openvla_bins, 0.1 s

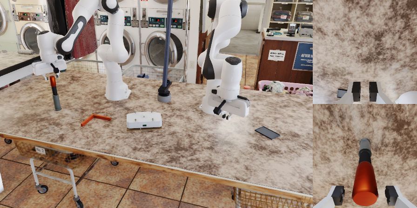R -672 -175 1669, 0 90 44, -74 30 -61, 58. L 337 60 1253, 1 90 44, -73 -30 62, 12. Camera 808, 0 -90 -44

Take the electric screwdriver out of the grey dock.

128 132 130 128 128 128 184 128 128 128 128 128 128 37
